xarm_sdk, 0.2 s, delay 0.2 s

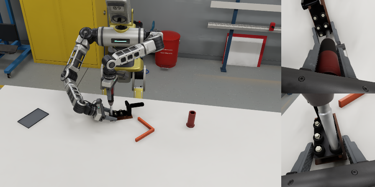R 483 -14 17, -23 85 -47, 96 26 0, 58. L 500 -23 173, 0 0 -100, 97 -25 0, 33. Base. Camera 1684 150 1055, -81 -1 -59, -3 100 2
right.set_servo_cartesian([483.3, -13.8, 16.6, -179.5, -62.2, 104.7])
right.set_gripper_position(449)
left.set_servo_cartesian([499.5, -22.7, 172.9, 179.8, 0.1, 75.3])
left.set_gripper_position(256)
base.move(0.0, 0.0, 0.0)

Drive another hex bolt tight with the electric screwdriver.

right.set_servo_cartesian([483.2, -13.9, 14.7, -179.7, -62.0, 105.0])
right.set_gripper_position(347)
left.set_servo_cartesian([497.8, -24.4, 183.7, 181.3, 0.0, 72.8])
left.set_gripper_position(77)
